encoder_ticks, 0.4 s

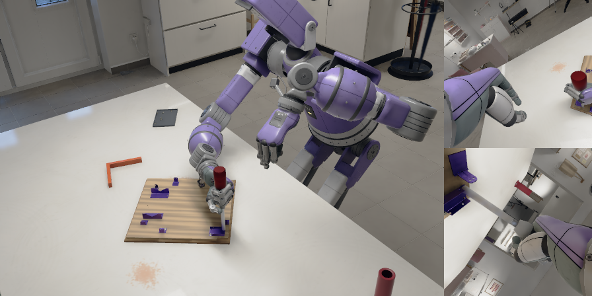R joints 79 6 -59 77 -80 23 34, 592 223 150, 80 60 -5, -60 80 -3, 0, tips 35 64 102, 20 40 66, 6 39 65, -10 38 59. L joints 154 78 -94 120 79 -90 55, 470 331 319, 0 0 -100, -97 -25 0, 5, tips 15 -32 124, 15 -62 125, 7 -44 74, -10 -41 66. Torso joints 353. Base. Camera 1051 1084 983, -43 -72 -55, -84 54 -6
2943,2118,1378,2927,1139,2314,2429,0,35,64,102,20,40,66,6,39,65,-10,38,59,3796,2933,984,3415,2947,1026,2672,5,15,-32,124,15,-62,125,7,-44,74,-10,-41,66,353,0,0,2048

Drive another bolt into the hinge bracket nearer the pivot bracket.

2928,2116,1387,2924,1148,2318,2403,0,34,64,102,21,47,59,5,47,59,-10,44,54,3796,2932,983,3413,2947,1027,2671,5,15,-32,124,15,-62,125,7,-44,74,-10,-41,66,353,0,0,2048
